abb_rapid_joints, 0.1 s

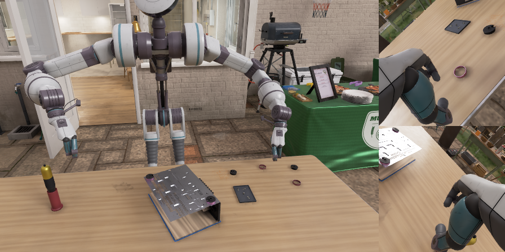R joints 1 75 -4 122 66 -52 9, 519 -402 234, 0 0 -100, 91 42 0, 28, tips 24 24 133, 25 92 135, 9 55 93. L joints -38 59 23 105 79 -37 -29, 379 590 45, 1 1 -100, -94 34 0, 28, tips 24 -24 133, 25 -92 135, 9 -54 93. Torso joints 560. Base. Camera 1485 -25 782, -90 12 -42, 13 99 -1
T_ROB_R: MoveAbsJ [1.4,74.5,-3.7,121.9,65.7,-51.8,8.7], vmax, fine, tool0;
T_ROB_R: g_MoveTo 28.4;
T_ROB_R: Set_thumb [23.9,24.4,133.0];
T_ROB_R: Set_index [24.6,91.9,135.0];
T_ROB_R: Set_middle [8.5,54.6,92.5];
T_ROB_L: MoveAbsJ [-37.5,58.8,23.3,105.2,79.2,-36.8,-29.5], vmax, fine, tool0;
T_ROB_L: g_MoveTo 28.1;
T_ROB_L: Set_thumb [23.7,-24.4,133.0];
T_ROB_L: Set_index [24.7,-91.6,135.4];
T_ROB_L: Set_middle [8.7,-54.2,92.6];
Set_torso [559.7];
Set_base [0.0,0.0,0.0];

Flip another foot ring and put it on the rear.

T_ROB_R: g_MoveTo 28.5;
T_ROB_R: Set_thumb [24.0,23.7,132.9];
T_ROB_R: Set_index [24.6,91.9,134.9];
T_ROB_R: Set_middle [8.6,54.7,91.9];
T_ROB_L: MoveAbsJ [-36.7,59.7,22.2,104.8,81.8,-37.3,-33.5], vmax, fine, tool0;
T_ROB_L: Set_thumb [23.7,-24.5,133.0];
T_ROB_L: Set_index [24.8,-91.3,135.4];
T_ROB_L: Set_middle [8.8,-54.2,92.7];
Set_base [0.1,0.0,0.0];
